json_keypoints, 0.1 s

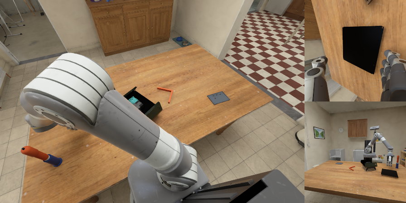R 569 352 139, 59 -16 -79, -77 20 -61, 152, tips 0 -92 176, 30 90 178, 0 90 178, -30 91 179. Base. Camera 9 125 776, 56 -26 -79, -42 -91 0
{"arm": {"points": [498.2, 370.4, 233.5, 635.3, 334.7, 191.4, 503.4, 368.7, 85.8], "thumb": [0.0, -92.3, 175.5], "index": [30.3, 90.0, 178.4], "middle": [0.0, 90.2, 178.4], "ring": [-30.3, 90.8, 178.7]}, "base": [0.0, 0.0, 0.000]}

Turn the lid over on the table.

{"arm": {"points": [500.4, 370.5, 222.2, 637.5, 335.0, 180.3, 505.7, 368.9, 74.6], "index": [30.3, 89.5, 177.8], "middle": [0.0, 90.3, 177.8], "ring": [-30.3, 90.7, 178.8]}}
